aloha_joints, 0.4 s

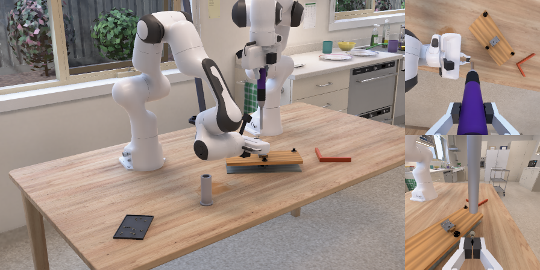R joints 2 21 3 134 86 83 25, 503 -128 178, -9 99 -13, 100 9 0, 2. L joints 14 19 40 84 -12 82 -114, 502 -107 426, -1 1 -100, -22 98 1, 30. Camera 1763 -1279 768, -77 55 -31, 59 81 -2
[0.244, 0.335, 0.692, 1.459, -0.208, 1.434, -1.984, 0.38, 0.032, 0.372, 0.052, 2.343, 1.497, 1.442, 0.430, 0.02]

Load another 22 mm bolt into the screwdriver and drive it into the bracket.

[0.259, 0.379, 0.692, 1.425, -0.229, 1.428, -2.018, 0.00, 0.021, 0.397, 0.054, 2.319, 1.511, 1.471, 0.431, 0.00]
